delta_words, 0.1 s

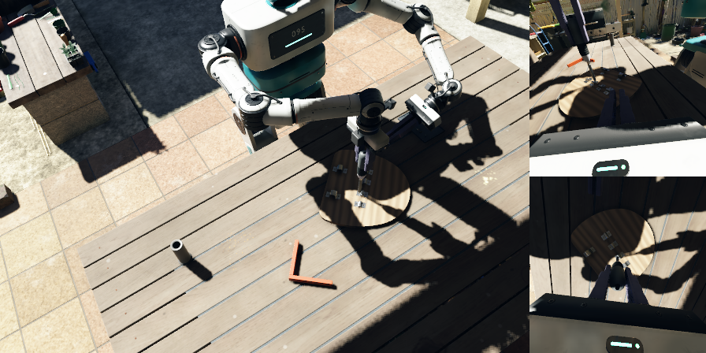R 175 1103 804, -1 100 0, 51 0 -86, 31. L 288 1201 971, -83 37 -42, -45 1 89, 8. Base. Camera 1287, -10 81 57, 99 12 0

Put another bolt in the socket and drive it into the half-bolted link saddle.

R down 1 tipaway 0 close 10 L right 18 down 4 away 30 tipaway 6 cw 9 tipright 14 open 1 B500500500
